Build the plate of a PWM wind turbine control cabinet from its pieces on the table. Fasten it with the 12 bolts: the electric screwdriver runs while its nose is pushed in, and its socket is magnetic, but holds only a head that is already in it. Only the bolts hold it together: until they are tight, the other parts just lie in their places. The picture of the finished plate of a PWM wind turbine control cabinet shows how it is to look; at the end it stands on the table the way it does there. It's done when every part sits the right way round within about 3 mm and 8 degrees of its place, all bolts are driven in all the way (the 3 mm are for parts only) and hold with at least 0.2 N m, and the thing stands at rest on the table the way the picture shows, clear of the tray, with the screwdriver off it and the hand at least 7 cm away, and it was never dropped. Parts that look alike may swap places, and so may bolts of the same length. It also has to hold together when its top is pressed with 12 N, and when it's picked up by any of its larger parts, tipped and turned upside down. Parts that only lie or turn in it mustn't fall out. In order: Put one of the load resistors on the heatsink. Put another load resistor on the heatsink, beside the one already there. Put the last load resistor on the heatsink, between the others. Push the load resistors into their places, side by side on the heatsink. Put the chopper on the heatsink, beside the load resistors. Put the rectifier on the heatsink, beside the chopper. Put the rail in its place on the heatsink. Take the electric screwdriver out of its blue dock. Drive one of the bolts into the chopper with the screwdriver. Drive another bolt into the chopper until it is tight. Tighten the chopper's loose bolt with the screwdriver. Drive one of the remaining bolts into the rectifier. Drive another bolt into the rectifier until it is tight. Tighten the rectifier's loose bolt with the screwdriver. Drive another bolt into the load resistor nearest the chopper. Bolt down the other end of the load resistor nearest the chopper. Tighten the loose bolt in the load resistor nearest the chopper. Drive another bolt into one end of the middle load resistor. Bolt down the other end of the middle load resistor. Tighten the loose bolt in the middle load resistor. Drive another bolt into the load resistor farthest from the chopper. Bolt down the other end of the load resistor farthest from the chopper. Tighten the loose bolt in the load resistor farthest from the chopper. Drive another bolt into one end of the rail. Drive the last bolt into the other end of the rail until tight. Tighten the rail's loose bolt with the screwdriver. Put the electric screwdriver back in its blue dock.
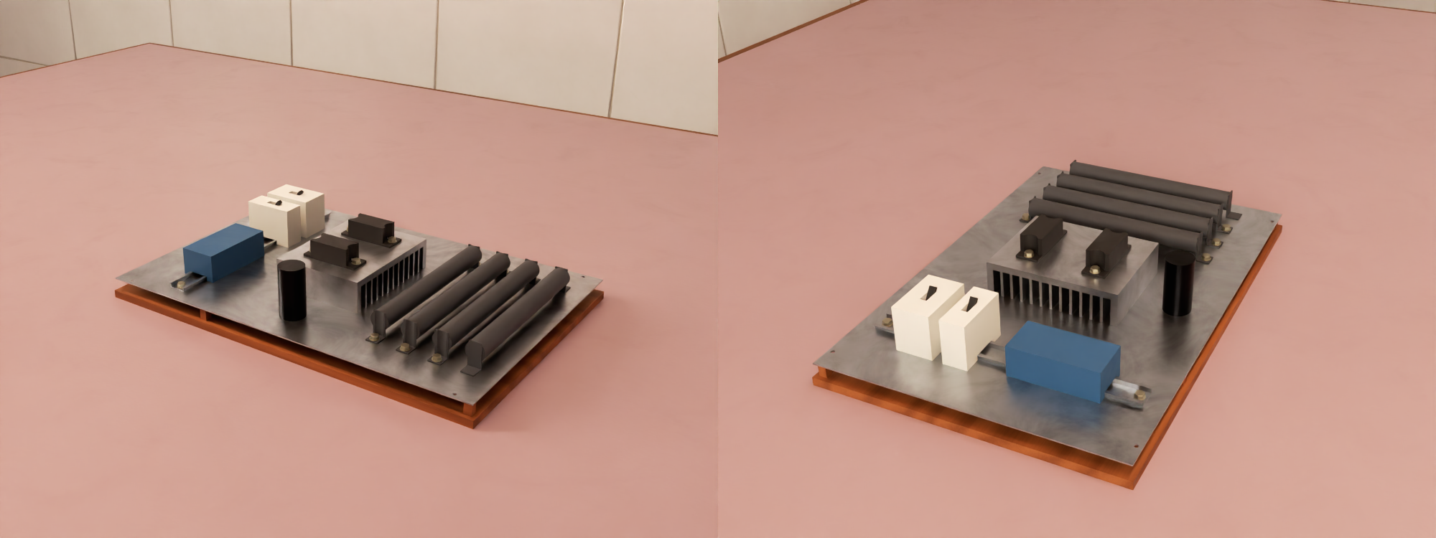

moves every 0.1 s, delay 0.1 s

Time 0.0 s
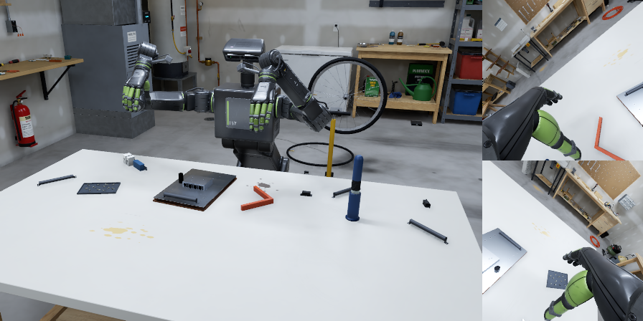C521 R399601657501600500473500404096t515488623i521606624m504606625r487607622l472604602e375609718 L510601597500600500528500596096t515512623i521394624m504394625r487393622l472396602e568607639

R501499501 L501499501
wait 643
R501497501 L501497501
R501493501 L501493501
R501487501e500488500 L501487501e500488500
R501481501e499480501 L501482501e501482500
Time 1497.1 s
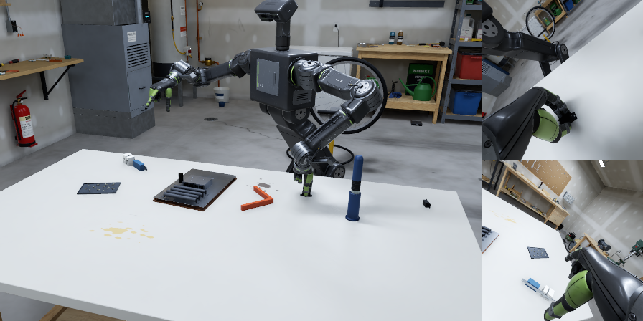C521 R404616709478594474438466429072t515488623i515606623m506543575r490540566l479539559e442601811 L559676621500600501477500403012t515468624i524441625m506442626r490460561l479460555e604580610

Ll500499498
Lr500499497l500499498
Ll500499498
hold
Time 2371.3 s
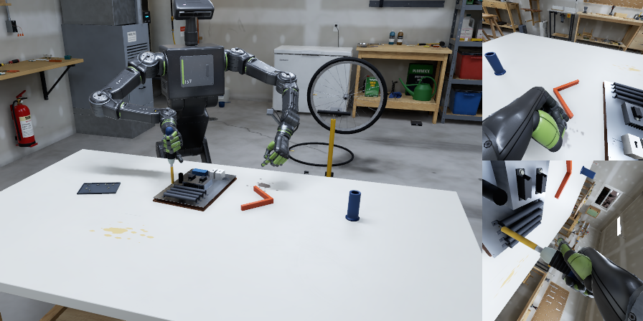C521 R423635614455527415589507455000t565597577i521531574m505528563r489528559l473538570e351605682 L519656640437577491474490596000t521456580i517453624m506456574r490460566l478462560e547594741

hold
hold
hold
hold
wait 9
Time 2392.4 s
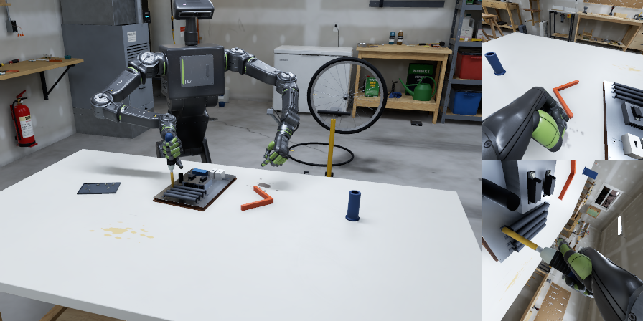C521 R422640613456528415589507456000t565597577i521531574m505528563r489528559l473538570e352607683 L519656640437577491474490596000t521456580i517453624m506456574r490460566l478462560e547594741

hold
hold
hold
hold
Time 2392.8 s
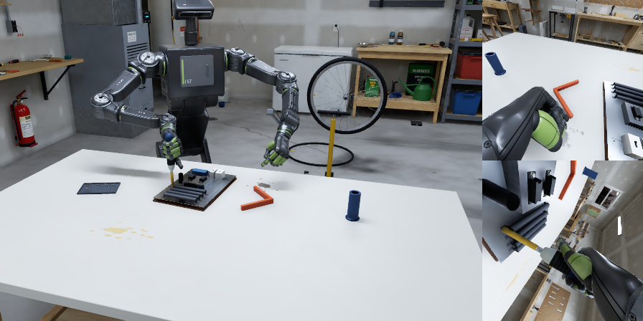C521 R422640613456528415589507456000t565597577i521531574m505528563r489528559l473538570e352607683 L519656640437577491474490596000t521456580i517453624m506456574r490460566l478462560e547594741

hold
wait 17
R500498501
R500496502
R501495502
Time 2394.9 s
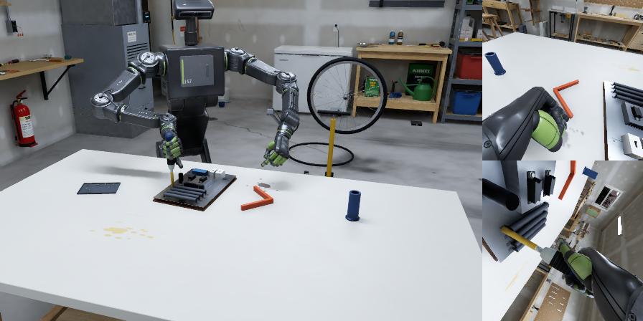C521 R423640613455528415589507456000t565597577i521531574m505528563r489528559l473538570e352607683 L519656640437577491474490596000t521456580i517453624m506456574r490460566l478462560e547594741

R501494502e502496497
R501492502
R500489502
R500485502
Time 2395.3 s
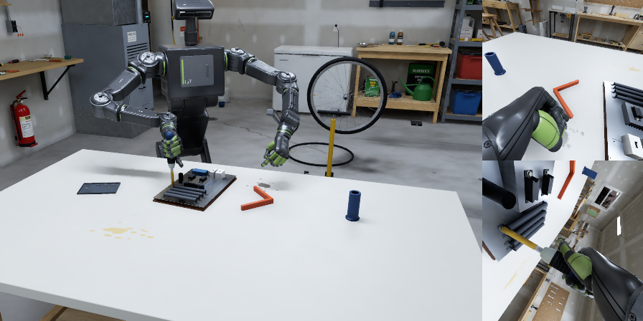C521 R423638613455527415589507456000t565597577i522531574m505528563r489528559l473538570e352606683 L519656640437577491474489596000t521456580i517453624m506456574r490460566l478462560e547594741

R501484501
hold
R500497501
hold
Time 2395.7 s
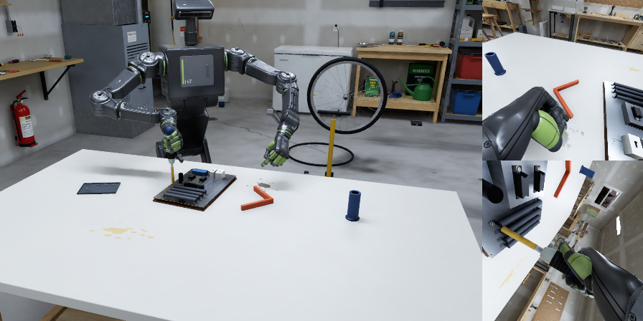C521 R423634613455527415589507455000t565597577i522531574m505528563r489528559l473538570e351604682 L519656640437577491474490596000t521456580i517453624m506456574r490460566l478462560e547594741

hold
hold
hold
R500498501
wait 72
R503494503
R509487506
R519481511
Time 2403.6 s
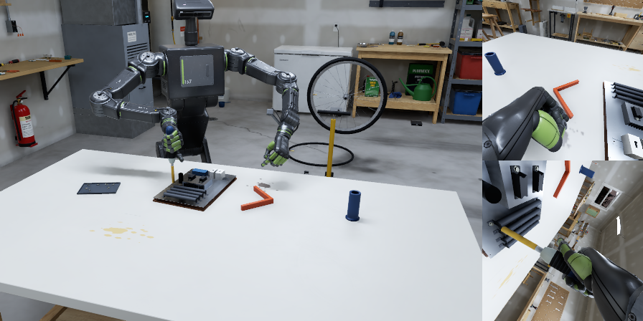C521 R424633613455527415589507455000t565597577i522531574m505528563r489528559l473538570e351604682 L519656640437577491474490596000t521456580i517453624m506456574r490460566l478462560e547594741

R532480517
R539484520
R540487521501499500500e536505488
R535490519
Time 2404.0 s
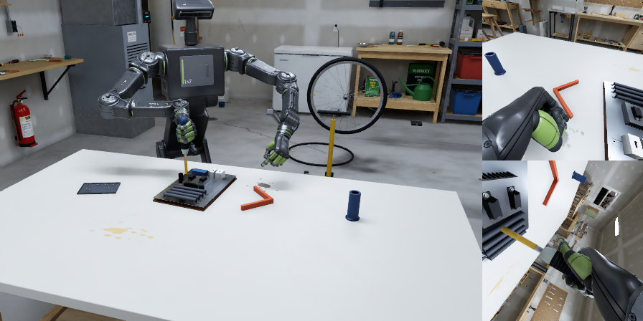C521 R438626620456527415589507456000t565597577i522531574m505528563r489528559l473538570e361606678 L519656640437577491474490596000t521456580i517453624m506456574r490460566l478462560e547594741

R528492516
R519494512
R509496506
hold
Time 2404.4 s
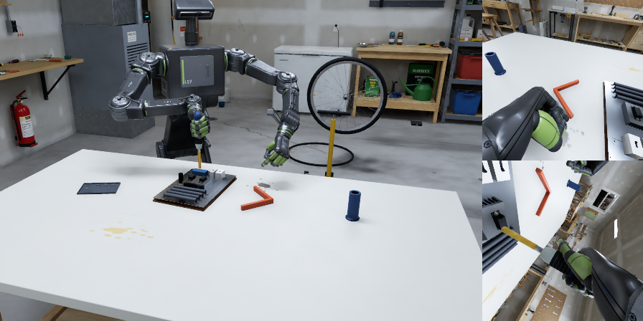C521 R449623626456528414590507456000t565597577i522531574m505528563r489528559l473538570e373608675 L519656640437577491474490596000t521456580i517453624m506456574r490460566l478462560e547594741

hold
hold
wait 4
B500499499
B497492490
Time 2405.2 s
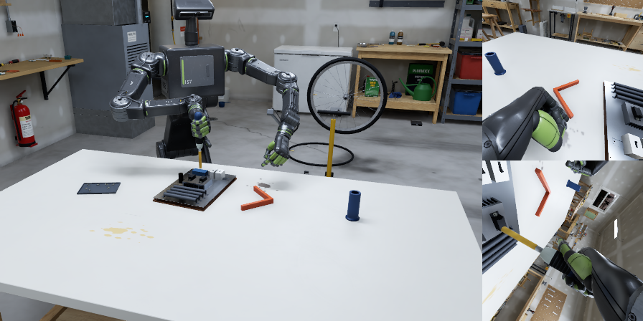C521 R449623626456528414590507456000t565597577i522531574m505528563r489528559l473538570e374608675 L519656640437577491474490596000t521456580i517453624m506456574r490460566l478462560e547594741

B493479475
B488465459
B484454446
B482448438
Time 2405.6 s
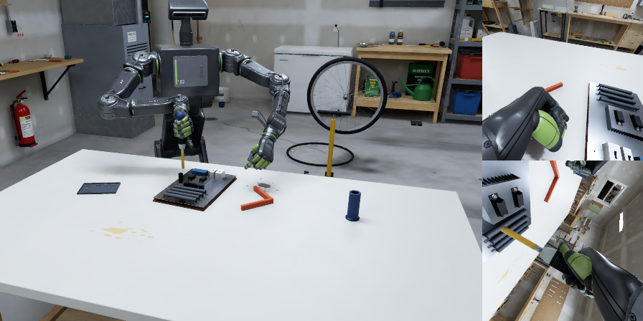C521 R425623625448527419585508448000t565597577i522531574m505528563r489528559l473538570e358608679 L496656632436577497483489598000t521456580i517453624m506456574r490460566l478462560e536594733

B481446435
B481448438
B483453444
B487463456
